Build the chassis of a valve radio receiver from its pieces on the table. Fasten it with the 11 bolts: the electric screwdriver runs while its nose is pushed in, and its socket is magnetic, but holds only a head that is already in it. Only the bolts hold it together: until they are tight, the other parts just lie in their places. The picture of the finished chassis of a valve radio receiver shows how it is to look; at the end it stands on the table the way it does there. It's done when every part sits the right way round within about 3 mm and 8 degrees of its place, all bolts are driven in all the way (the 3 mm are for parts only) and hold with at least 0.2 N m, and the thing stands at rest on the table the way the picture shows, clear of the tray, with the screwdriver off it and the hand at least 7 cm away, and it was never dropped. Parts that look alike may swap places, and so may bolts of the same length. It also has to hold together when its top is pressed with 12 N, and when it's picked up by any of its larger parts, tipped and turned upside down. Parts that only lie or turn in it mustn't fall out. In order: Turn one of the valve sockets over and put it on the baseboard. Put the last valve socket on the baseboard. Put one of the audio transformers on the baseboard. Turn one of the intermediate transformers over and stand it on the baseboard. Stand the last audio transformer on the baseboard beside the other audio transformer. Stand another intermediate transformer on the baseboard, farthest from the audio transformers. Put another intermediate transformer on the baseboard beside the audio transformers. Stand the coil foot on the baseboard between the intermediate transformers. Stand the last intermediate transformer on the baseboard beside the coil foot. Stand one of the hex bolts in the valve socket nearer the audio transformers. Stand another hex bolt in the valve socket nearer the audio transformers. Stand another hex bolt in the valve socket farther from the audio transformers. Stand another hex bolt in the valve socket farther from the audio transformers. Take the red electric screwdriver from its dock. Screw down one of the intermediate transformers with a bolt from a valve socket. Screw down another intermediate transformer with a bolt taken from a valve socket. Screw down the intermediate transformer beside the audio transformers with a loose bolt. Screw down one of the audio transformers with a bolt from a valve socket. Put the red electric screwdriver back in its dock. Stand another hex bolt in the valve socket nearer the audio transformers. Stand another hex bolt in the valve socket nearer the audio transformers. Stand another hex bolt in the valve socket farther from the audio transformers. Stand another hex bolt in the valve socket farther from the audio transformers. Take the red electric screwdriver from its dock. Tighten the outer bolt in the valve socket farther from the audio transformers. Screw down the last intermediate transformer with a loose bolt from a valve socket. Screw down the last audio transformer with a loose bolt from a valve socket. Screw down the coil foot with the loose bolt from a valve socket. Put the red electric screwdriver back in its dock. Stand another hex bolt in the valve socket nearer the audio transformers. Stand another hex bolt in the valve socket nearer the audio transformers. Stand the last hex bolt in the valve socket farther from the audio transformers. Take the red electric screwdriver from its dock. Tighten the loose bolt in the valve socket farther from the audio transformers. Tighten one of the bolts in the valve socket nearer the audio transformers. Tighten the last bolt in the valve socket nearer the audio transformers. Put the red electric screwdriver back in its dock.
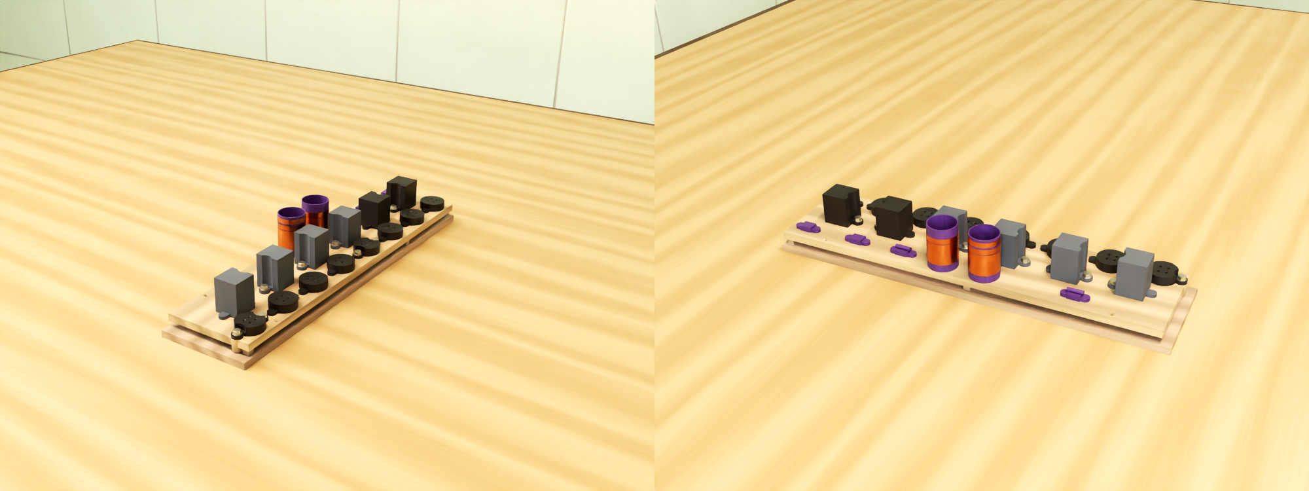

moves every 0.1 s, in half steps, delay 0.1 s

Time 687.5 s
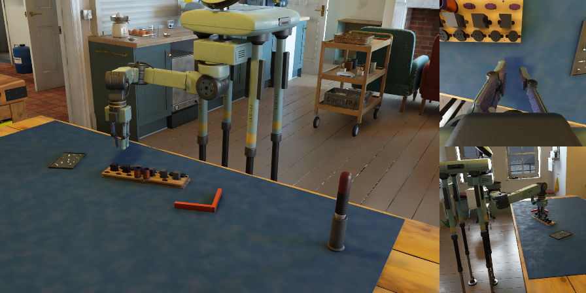C522 R407657639500600499403500524026e411609729

B499492500
hold
hold
hold
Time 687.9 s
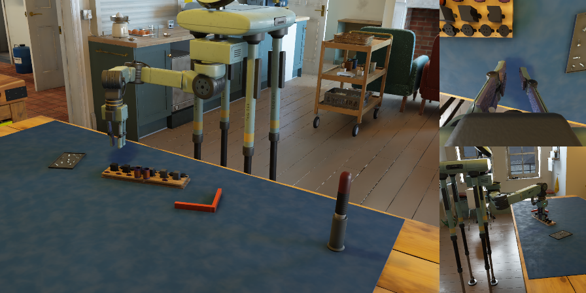C522 R404657642500600499403500524026e408609732

hold
hold
hold
hold
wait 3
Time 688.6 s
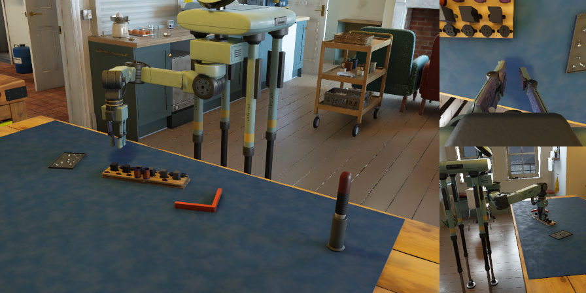C522 R404657642500600500403500524026e408609732

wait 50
R498500501500502500486
R494500502500514500500
R490500501500530500500
R484502501500548500500
R479502500500562500500
